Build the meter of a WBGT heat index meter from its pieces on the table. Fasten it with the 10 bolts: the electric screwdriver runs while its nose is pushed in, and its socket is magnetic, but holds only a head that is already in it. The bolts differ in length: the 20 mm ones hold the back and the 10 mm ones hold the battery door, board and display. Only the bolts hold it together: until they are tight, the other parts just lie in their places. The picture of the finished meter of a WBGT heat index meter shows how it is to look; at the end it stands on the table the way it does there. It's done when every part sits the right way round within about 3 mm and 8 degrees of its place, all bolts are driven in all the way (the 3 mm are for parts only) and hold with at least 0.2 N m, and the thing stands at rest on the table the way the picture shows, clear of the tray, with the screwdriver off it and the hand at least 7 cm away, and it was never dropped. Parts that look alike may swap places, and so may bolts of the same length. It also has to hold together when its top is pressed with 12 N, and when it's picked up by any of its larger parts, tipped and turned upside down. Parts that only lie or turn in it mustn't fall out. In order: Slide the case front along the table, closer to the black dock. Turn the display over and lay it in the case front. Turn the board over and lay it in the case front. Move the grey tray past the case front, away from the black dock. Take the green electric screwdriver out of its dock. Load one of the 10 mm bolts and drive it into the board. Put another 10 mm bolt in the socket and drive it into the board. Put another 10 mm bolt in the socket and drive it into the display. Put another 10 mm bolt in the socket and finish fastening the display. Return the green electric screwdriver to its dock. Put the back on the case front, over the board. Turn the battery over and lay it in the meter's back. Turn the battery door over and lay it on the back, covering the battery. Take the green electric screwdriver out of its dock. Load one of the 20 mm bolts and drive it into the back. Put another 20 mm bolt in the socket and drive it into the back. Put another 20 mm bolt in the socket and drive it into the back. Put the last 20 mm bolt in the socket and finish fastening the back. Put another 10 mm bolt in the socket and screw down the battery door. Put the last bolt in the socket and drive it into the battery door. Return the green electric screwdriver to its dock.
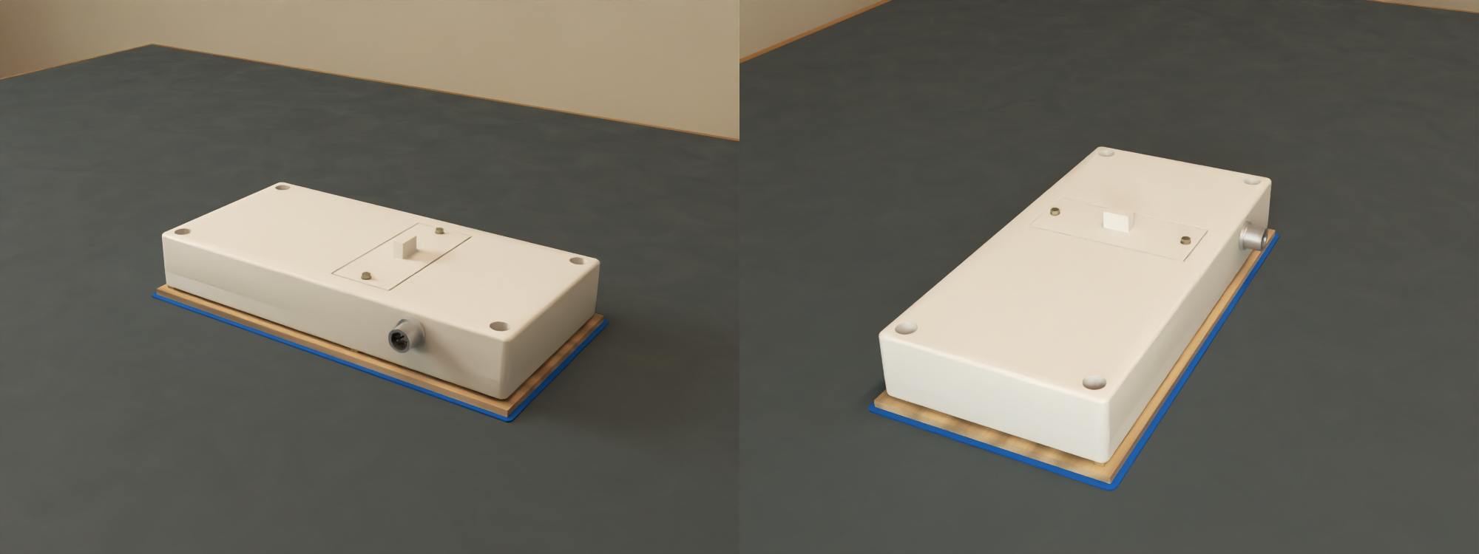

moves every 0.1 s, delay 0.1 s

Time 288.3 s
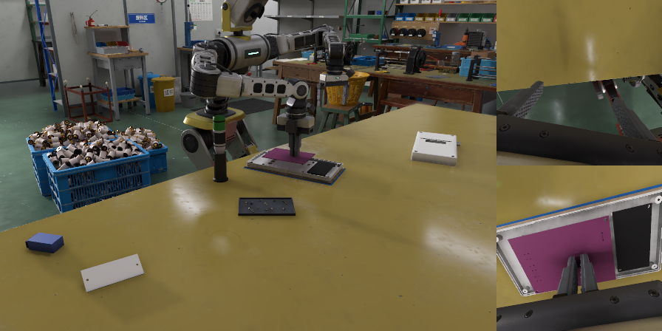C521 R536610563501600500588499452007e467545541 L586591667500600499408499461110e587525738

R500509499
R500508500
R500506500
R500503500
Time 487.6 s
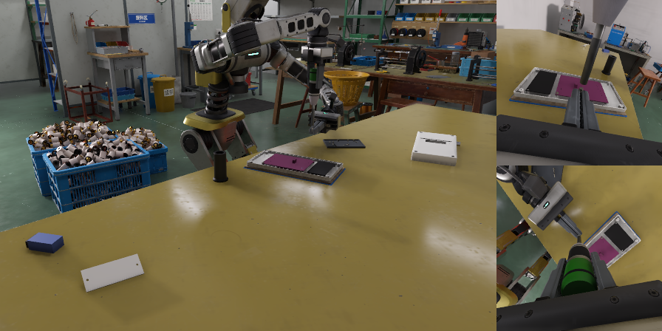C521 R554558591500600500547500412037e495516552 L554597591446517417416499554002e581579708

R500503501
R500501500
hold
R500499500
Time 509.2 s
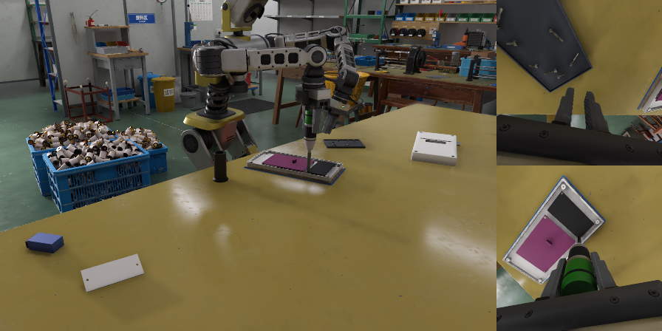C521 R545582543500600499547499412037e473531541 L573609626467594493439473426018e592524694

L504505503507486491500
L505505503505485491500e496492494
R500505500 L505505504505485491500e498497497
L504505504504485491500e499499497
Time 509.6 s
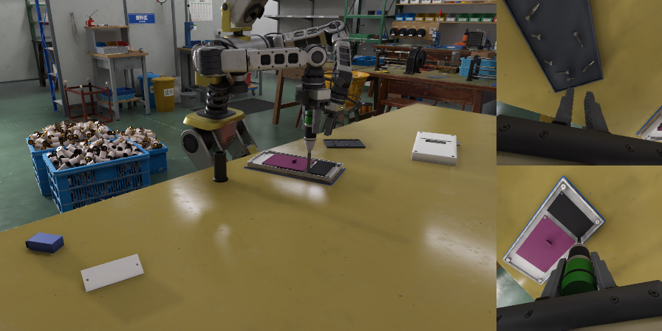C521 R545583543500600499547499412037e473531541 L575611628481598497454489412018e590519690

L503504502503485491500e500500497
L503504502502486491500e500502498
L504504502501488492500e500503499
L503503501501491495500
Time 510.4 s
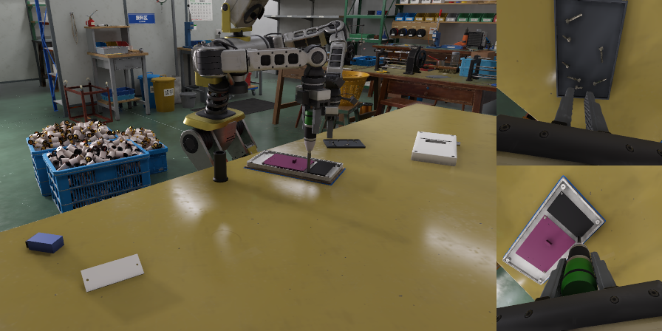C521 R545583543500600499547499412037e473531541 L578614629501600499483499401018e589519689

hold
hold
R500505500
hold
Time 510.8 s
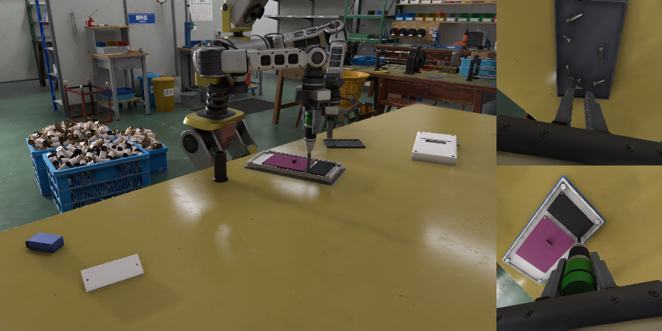C521 R545583543500600499547499412037e473531541 L578614629501600499483499401018e589519689

hold
hold
hold
R500505500
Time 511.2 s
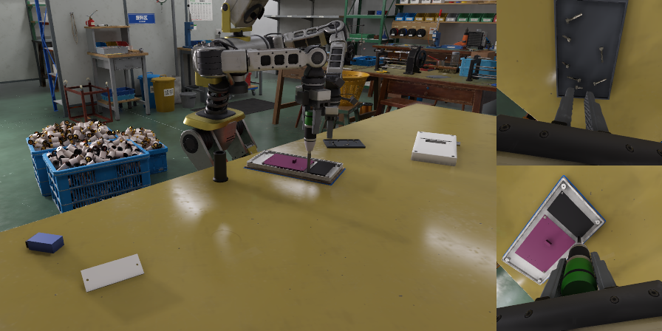C521 R545583543500600499547499412037e473531541 L578614629501600499483499401018e589519689

hold
hold
hold
hold
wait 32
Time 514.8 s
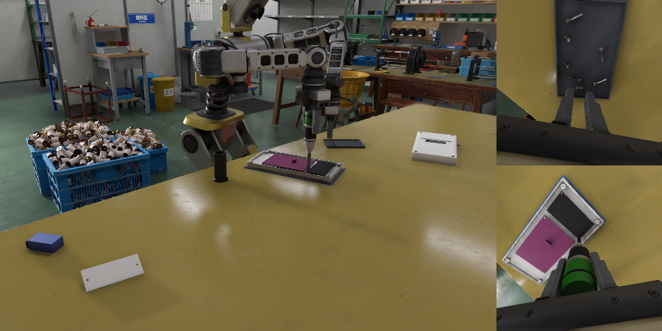C521 R545583543500600499547499411037e473531541 L578614629501600499483499401018e589519689

hold
hold
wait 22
L500501500
L500505501500499500500
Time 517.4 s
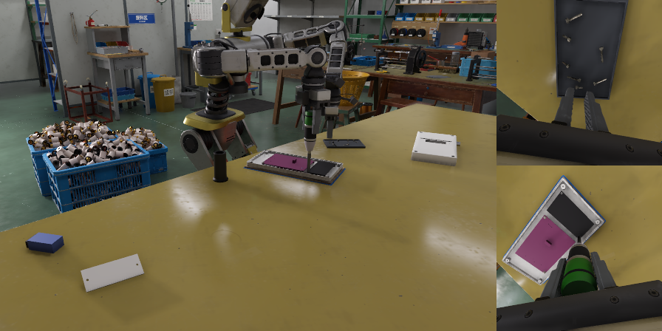C521 R545583543500600499547499411037e473531541 L578614629501600499483499401018e589519689

L500509501500498501500
L500510500
L500508500
L500507500500499500500
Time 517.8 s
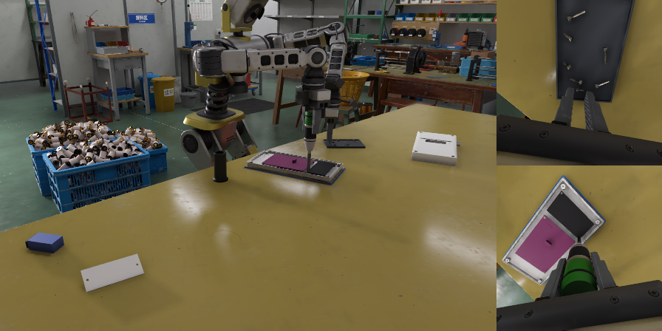C521 R545583543500600499547499411037e473531541 L578617630500600499485499401018e590521688

L500506499
L501505499
L501505500e502508503
L500503500
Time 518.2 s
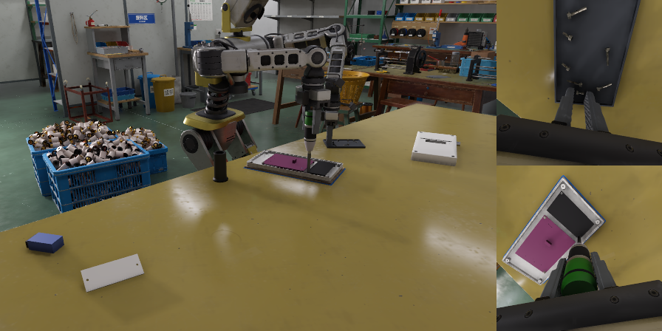C521 R545583543500600499547499411037e473531541 L578619630500600499486499401018e590523687

L500501500500500500482
hold
hold
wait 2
L502498499
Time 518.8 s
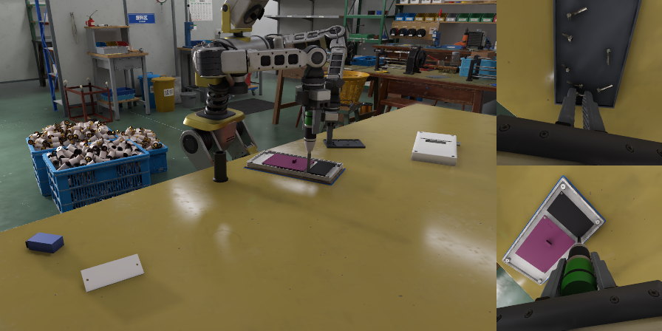C521 R545583543500600499547499411037e473532541 L578620630501600499486499401012e590524688

L504495498
L508495497
L511498497
L512500497
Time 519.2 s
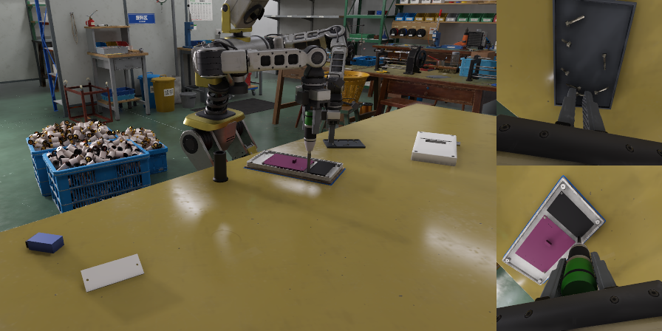C521 R545583543500600499547499411037e473532541 L580618629501600499486499401012e590524689

L512501496
L511501496
L508502497
L505504499
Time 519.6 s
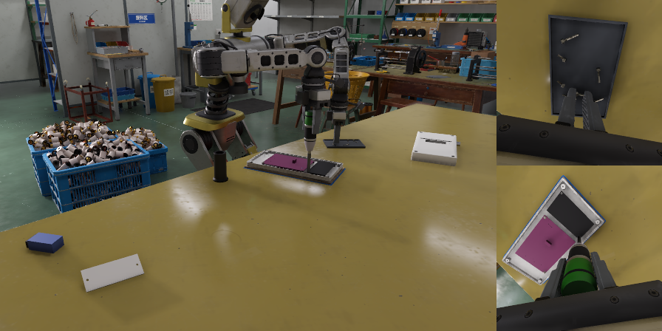C521 R545583543500600499547499411037e473532541 L585618628500600499486499401012e590525689

L502506500
hold
L500502499500500500515
L500501499500500500512
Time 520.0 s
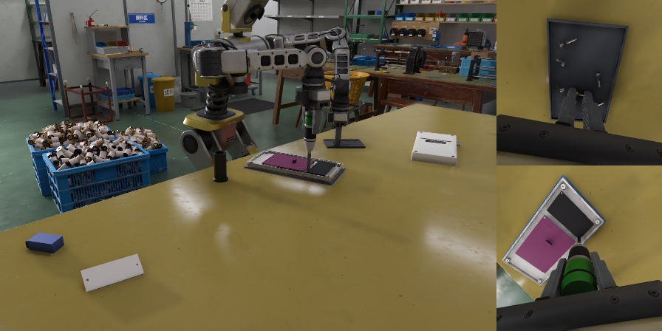C521 R545583543500600499547499411037e473532541 L586620628501600499486499401012e591527689

hold
hold
L500500500500501500500
L501496499500503500500
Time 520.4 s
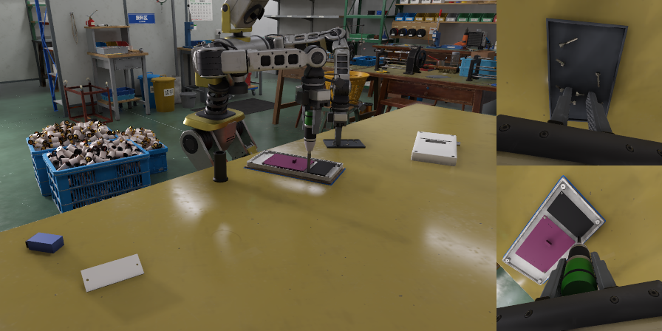C521 R545583543500600499547499411037e473532541 L586620628501600499486499401024e591527689

L501491499500507500500
L501492499500516500500
L500496499500525501503
L500499499500530501500
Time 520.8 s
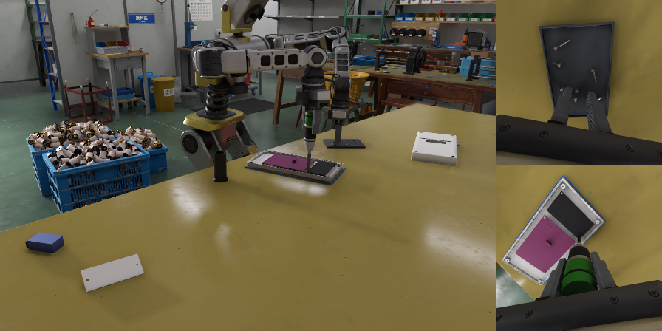C521 R545583543500600499547499411037e473532541 L586617628500600499468499405025e591526689

L500500499500531500494
L501500499500531500500
L501499499499531500500e501500501
L501499499499531500500
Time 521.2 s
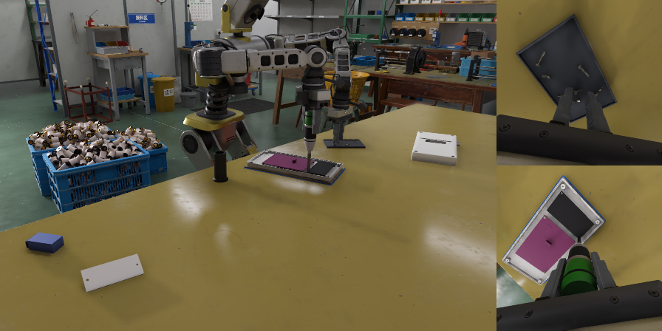C521 R545583543500600499547499411037e473532541 L586617627499600499429499430021e591527690

L500500499500531500500
L500500499500530500500
L500499499500530500503
L500499500500531500500
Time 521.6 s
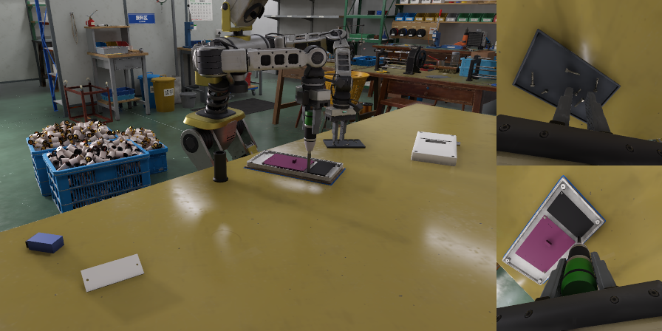C521 R545583543500600499547499411037e473531541 L586616627499600499405498469021e591528691

L500499500499531500495
L500500499499531500500
L500500499500531500497
L501500499500531500500
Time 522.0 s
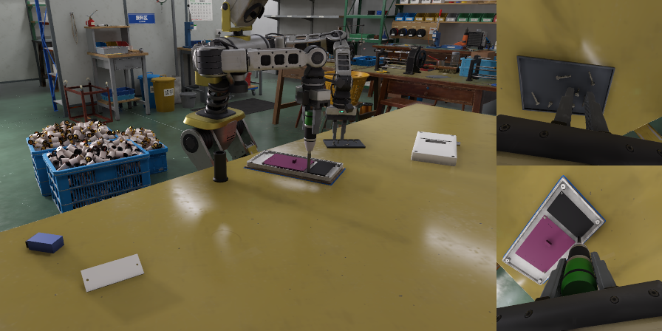C521 R545583543500600499547499411037e473531541 L586616627498600499401498516017e592529692

L501500499500531500500e500499499
L501500499500530500500
L500499499499530500500
L500500500499531500500
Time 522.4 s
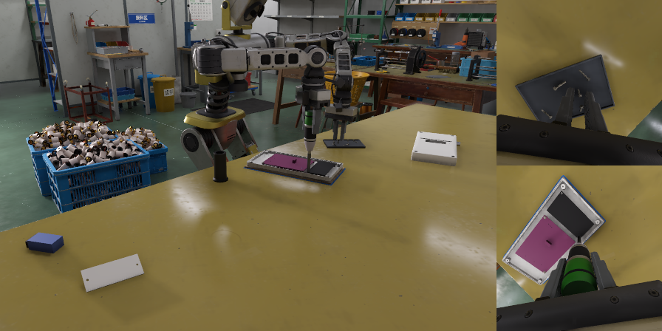C521 R545583543500600499547499411037e473530541 L586616627498600500419498559017e592529691

L501499499500531499503
L501499499500531499500
L500500499500531500494
L500500499500531500500
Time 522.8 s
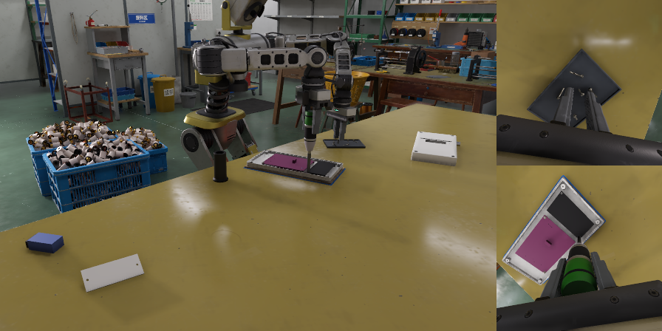C521 R545583543500600499547499411037e473530541 L587615626499600500455500589020e592530692

L501499499500531500500
L501499499500531500500
L501500499499530499500
L500500499499530499500
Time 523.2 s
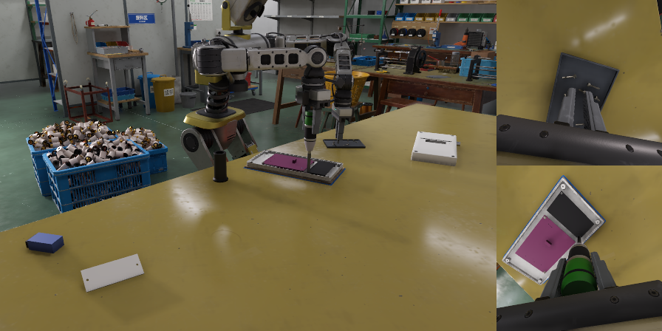C521 R545583543500600499547499411037e473530541 L587615626499600500500500600014e592531692

L500499499500531500500
L500499499500531500503e499498498
L500499499500531499497
L501499499500531499500
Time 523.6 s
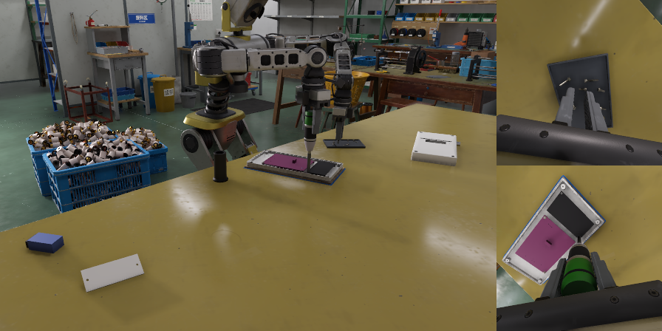C521 R545583543500600499547499411037e473531541 L587615626500600500545500589017e592531692

L501499499500531500500
L501500499500531500500
L501500499500530499500
L500500499500528499500
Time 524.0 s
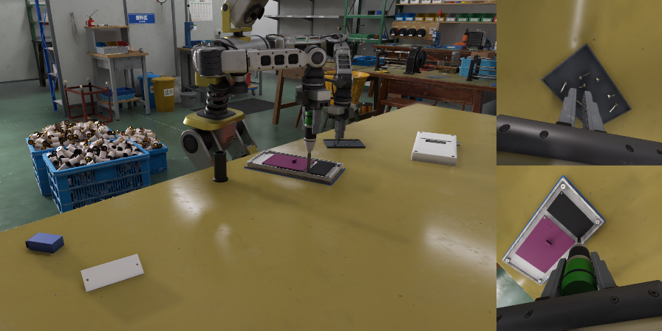C521 R545583543500600499547499411037e473531541 L587614625500600500580500559011e592532693

L500500499500525500503
L501500499500519500500
L501500500500512500497
L500500500501506499500
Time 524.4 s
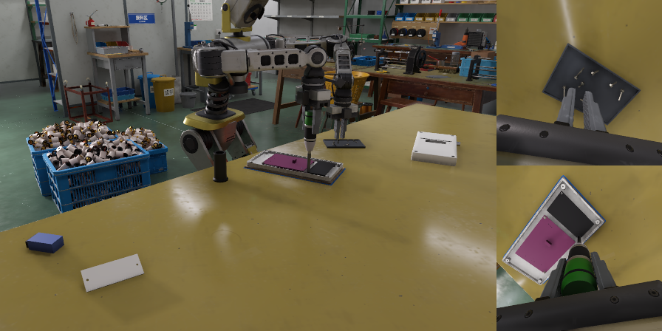C521 R545583543500600499547499411037e473531541 L587614625500600499595500530014e592532693

hold
L500500499500500500500
hold
hold
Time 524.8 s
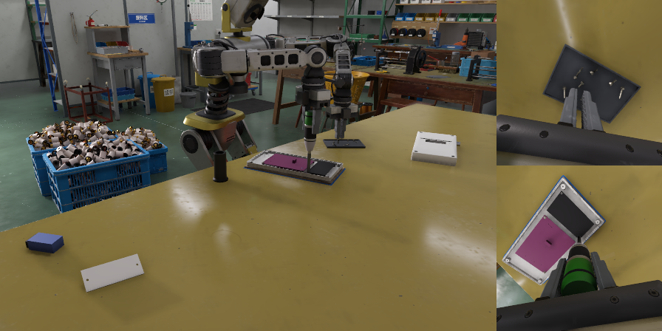C521 R545583543500600499547499411037e473531541 L587614625501600500596499527009e592532692

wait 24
R499504500 L500502500
R499500500 L500507500
R499495500 L500511500500499500500
R500491500 L500510499
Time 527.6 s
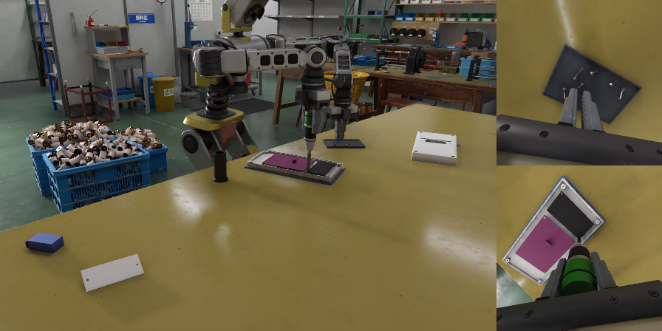C521 R545583543501600499547499412037e473531541 L587615625501600500596499527009e592533692

R500487500 L500508499e499501497
R500482500e501491501 L500506500
R500485500 L500505501
R500491500 L500505500
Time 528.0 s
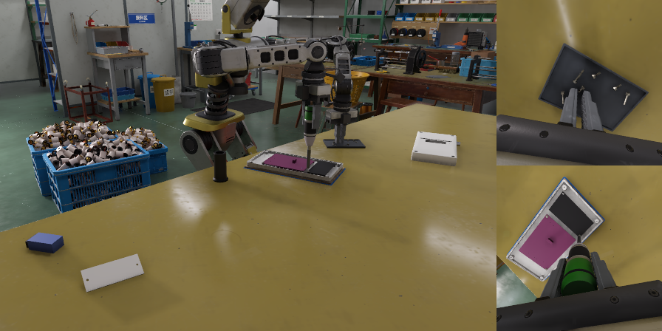C521 R545578543500600500546500411037e473530542 L587619625501600500596499528009e592534691

R500498501 L499506500
L500503500
hold
L500502500500500501491
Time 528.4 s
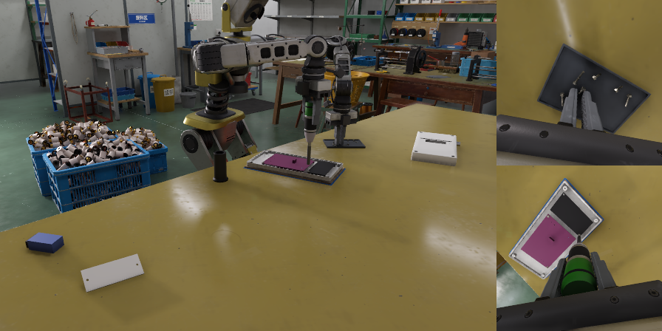C521 R545576543500600499547499411037e473528542 L587620625501600500596499528009e592534691

hold
L500502500500500500500
hold
hold
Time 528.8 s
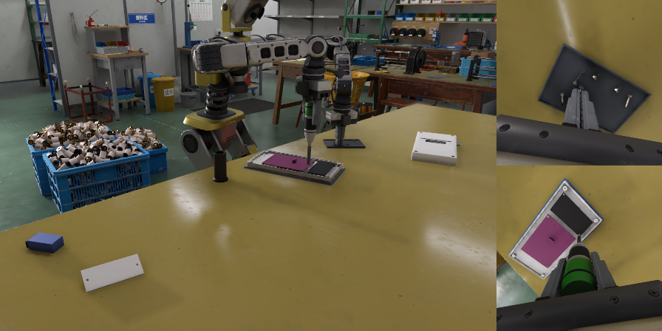C521 R545576543500600499547499411037e473528542 L587620625500600500596500528002e592534691

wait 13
R500496500 L500499500
R500487500 L500490500
R501475500 L500480500499498502500
R500462501 L498475499496491509500
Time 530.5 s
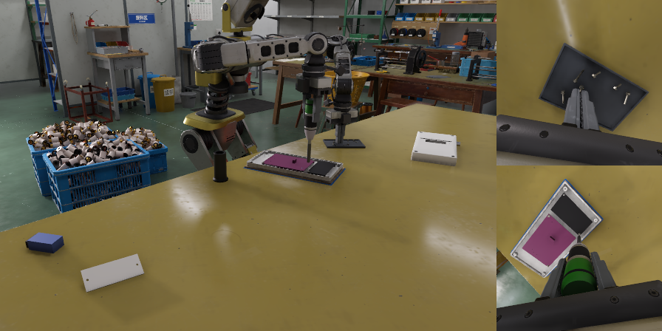C521 R545573543500600500547500411037e473528542 L587617625500600500596500528002e592534691

R501457505 L496476498494485515500
R503460515 L493477497494481519500
R505469527 L490480495494479520500
R506484538 L487484491495479521500
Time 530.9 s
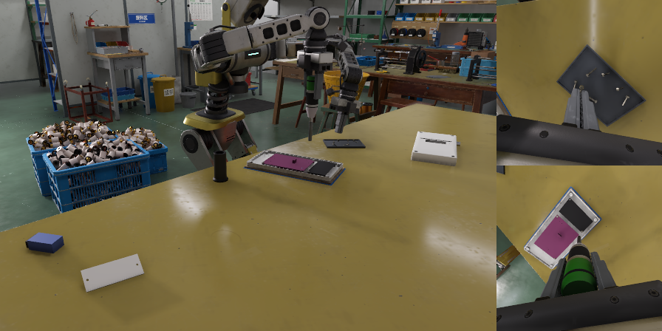C521 R546556548500600500547499411037e476521543 L585607624479597489584524549002e593533698

R508495545e512492505 L484488489496479522500
R508501546 L483491488497478522500
R508502547 L483493487498478522500
R508502547 L481494487499479522500
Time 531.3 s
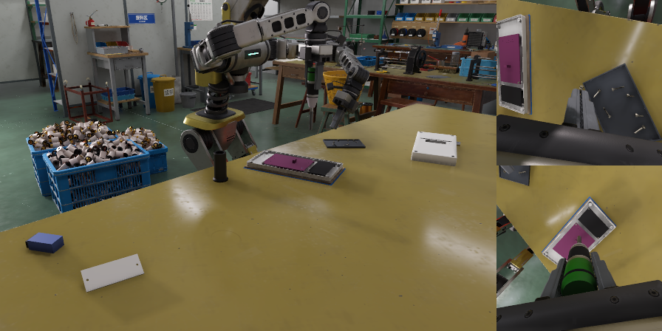C521 R549554567500600499547499411037e481518546 L578602619455585473552550570002e594538704

R508502545 L480495486500479522500
R508502541 L480496485501479523500
R507501534 L481496483502480523500
R504500524 L482496483502481523500
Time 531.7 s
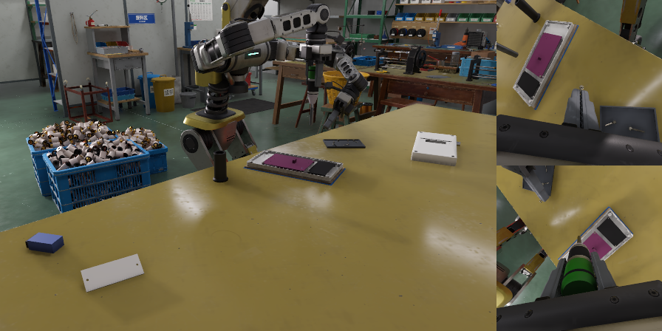C521 R552555586500600499547499412037e490516550 L569600612440567456508559580002e593545706

R502499514 L483497482503481524500e497515501
R501499506 L484498482504481524500
L486498482504481524500
L487498483505481524500
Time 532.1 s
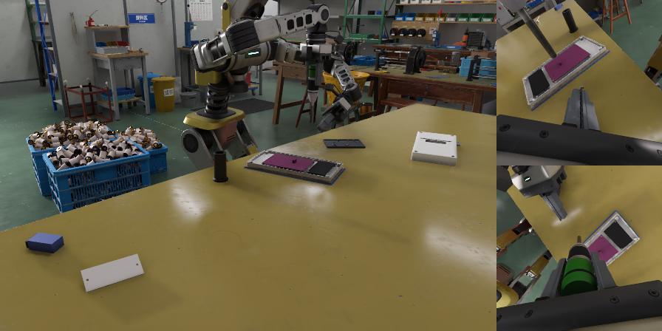C521 R553556591500600500547500412037e494515552 L562598604434547441465550579002e592552706

L489498483505482524500
L489500483505483524500
L490501483505483524500
L490500483505485523500
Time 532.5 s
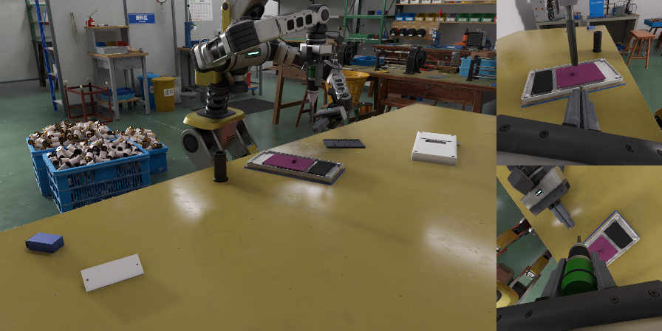C521 R553556591500600500547500412037e494515552 L557598597439528426430524567002e590560707

L492500486504488519500
L494500490503491513500
L497500494502494508500
hold
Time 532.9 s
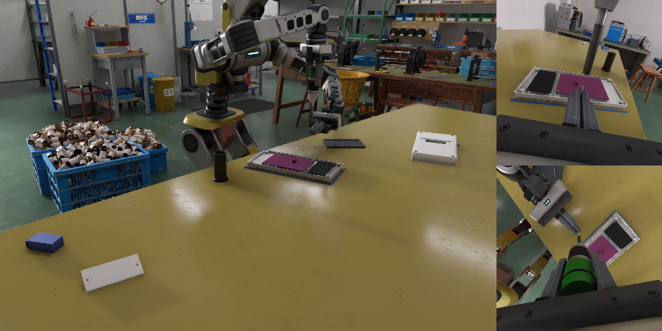C521 R553556591500600500547500412037e494515552 L554598591446518418417501555002e587568706

hold
L500500500
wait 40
R501501500
R503505501
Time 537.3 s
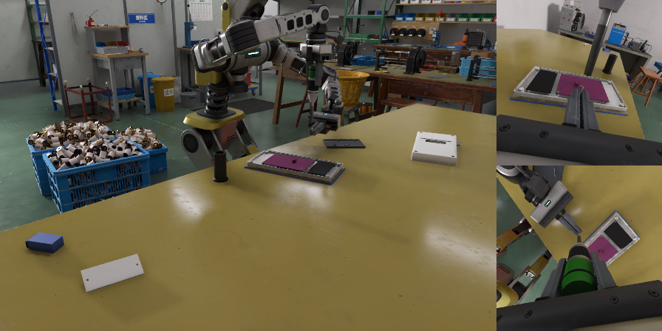C521 R553556591500600500547500412037e494515552 L554598591447517417416500554002e586568706

R504508501
R503506501
R501504500 L500499500
R500503500
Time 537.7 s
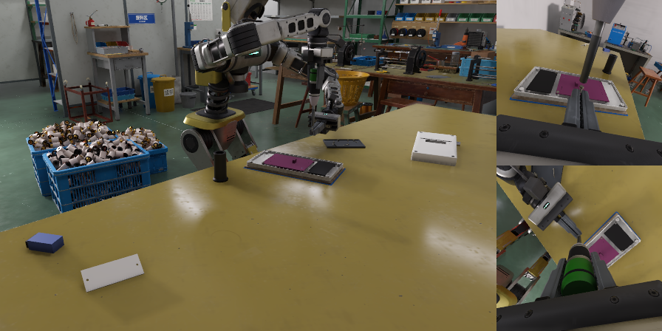C521 R554559591500600500547500412037e495517552 L554598591447518417416500554002e586568706

R500503500
hold
hold
hold
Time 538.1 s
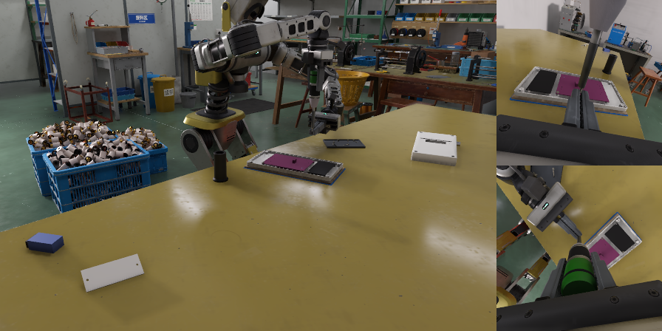C521 R555560591500600500547500412037e495517552 L554598591447518417416500554002e586568706

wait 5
R500501500
R500502500
R500504500
R500505500 L499498500499500501500
R500506500
